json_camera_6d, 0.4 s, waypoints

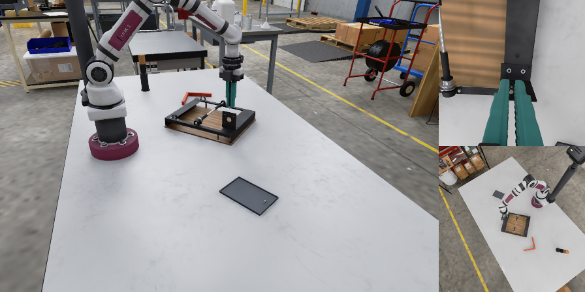R 42 -160 1110, -1 87 49, 87 25 -42, 6. Camera 575, 1 -86 -52
{"arm": {"position": [0.042, -0.160, 1.110], "rotation": [0.489, -0.422, 0.763, 0.872, 0.250, -0.420], "gripper": 0.006}}

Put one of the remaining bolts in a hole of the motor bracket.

{"arm": {"position": [0.038, -0.111, 1.141], "rotation": [0.467, -0.366, 0.805, 0.882, 0.256, -0.396], "gripper": 0.006}}
